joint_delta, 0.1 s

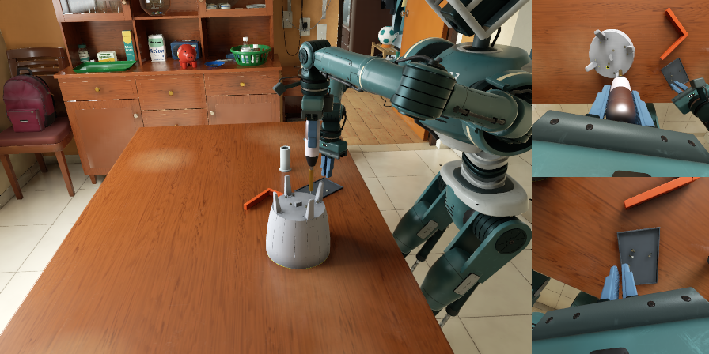R joints 72 45 -92 120 -110 81 33, 370 -145 94, 4 4 -100, 68 -73 0, 7. L joints 112 28 -98 94 -70 91 52, 455 92 320, 0 0 -100, -24 -97 0, 36. Torso joints 397. Base. Camera 595 1004 716, -2 -88 -48, -100 3 -3

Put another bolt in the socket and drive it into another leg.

R484498478461533547514501 L494508510517496502439464 B500500500
